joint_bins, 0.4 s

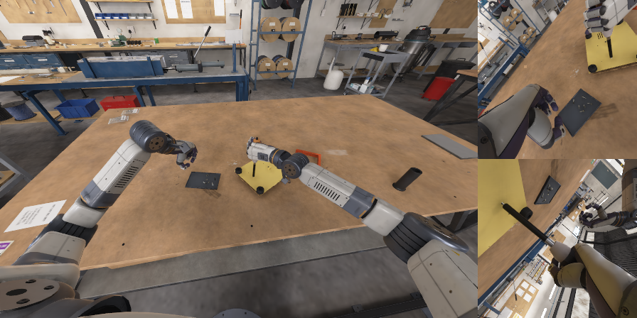R joints 61 24 -73 85 69 -7 -99, 690 73 179, 94 34 -4, -34 93 -11, 0, tips 35 64 102, 20 38 68, 6 37 68, -9 33 64, -22 31 61. L joints 30 47 -15 116 48 -88 20, 539 300 142, 0 0 -100, -98 17 0, 3, tips 17 -33 106, 18 -60 108, 6 -43 74, -10 -41 66, -21 -39 60. Torso joints 625. Base. Head 12 42. Camera 132 17 583, 73 15 -67, 20 -98 0

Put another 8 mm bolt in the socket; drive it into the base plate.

124 127 133 130 122 124 130 0 128 128 128 128 128 128 128 128 128 128 128 128 128 128 128 128 128 128 128 128 128 128 9 128 128 128 128 128 128 128 128 128 128 128 128 128 128 128 128 128 128 128 128 128
